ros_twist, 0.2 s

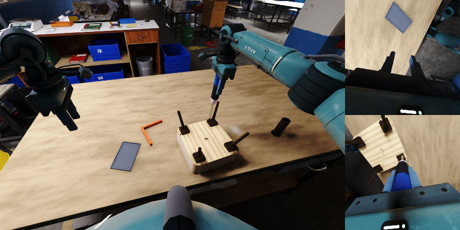R 637 -169 282, 0 1 -100, 99 17 0, 31. L 402 309 312, 0 0 -100, -94 -34 0, 40. Base. Head 2 43. Camera 112 3 617, 73 3 -68, 4 -100 0

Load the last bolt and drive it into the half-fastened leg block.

right_twist: {linear: {x: -0.004, y: 0.004, z: -0.022}, angular: {x: 0.00, y: 0.00, z: 0.00}}
right_gripper: {position: 0.000}
left_twist: {linear: {x: 0.000, y: 0.000, z: 0.000}, angular: {x: 0.00, y: 0.00, z: 0.00}}
left_gripper: {position: 0.040}
cmd_vel: {linear: {x: 0.000, y: 0.000}, angular: {z: 0.00}}
head: {pan: 0.00, tilt: 0.00}
